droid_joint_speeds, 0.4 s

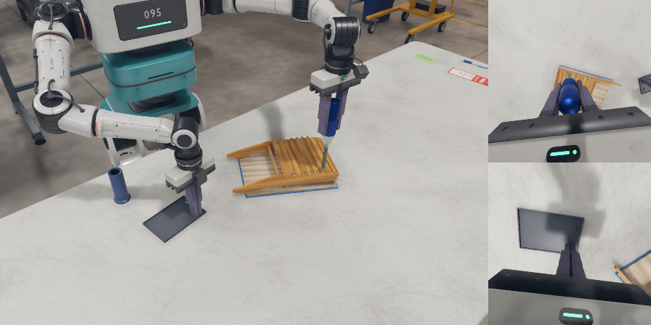R joints 71 18 -90 78 -108 80 -135, 499 -70 15, 2 0 -100, -28 96 0, 2. L joints 92 37 -84 64 -92 96 -151, 587 298 217, 1 0 -100, 3 -100 0, 37. Torso joints 363. Base. Camera 1227 -339 809, -67 39 -63, 51 86 0

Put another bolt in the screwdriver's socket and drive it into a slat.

[0.00, 0.00, 0.00, 0.00, 0.00, 0.00, 0.00, 1.00, -0.01, 0.00, 0.00, 0.01, 0.00, -0.01, 0.01, 0.79, 0.000, 0.000, 0.000, 0.000]
